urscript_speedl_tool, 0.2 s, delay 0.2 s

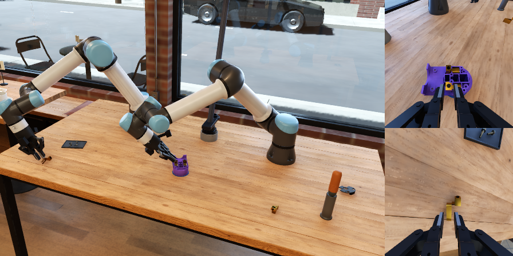R -712 859 1436, 42 91 0, 91 -42 2, 20. L -68 827 1403, 71 70 11, 14 1 -99, 18. Camera 1664, 2 43 90, 100 -4 0

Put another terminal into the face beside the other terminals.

speedl(in_tool([-0.001, 0.004, 0.017, 0.00, 0.00, 0.00]), a=5) # right
rq_move(195) # right
speedl(in_tool([0.113, 0.032, -0.041, 0.01, -0.20, 0.02]), a=5) # left
rq_move(202) # left
